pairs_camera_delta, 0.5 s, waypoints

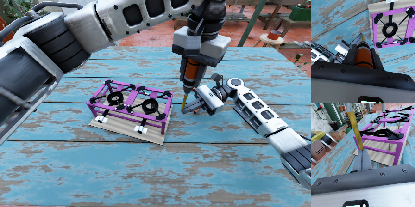R 109 24 474, -91 40 -6, -35 -71 61, 1. L 98 -68 358, 1 64 77, -78 -47 40, 34. Base. Head 0 50. Camera 469, 0 -64 -77

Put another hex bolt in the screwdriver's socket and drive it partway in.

R: position x=+0 y=+0 z=+0 grip=-1 | L: position x=-1 y=+0 z=-1 rotation rx=-0.2 ry=-0.3 rz=+0.2 grip=-10 | base forward=+0 left=+0 turn_left=+0.0
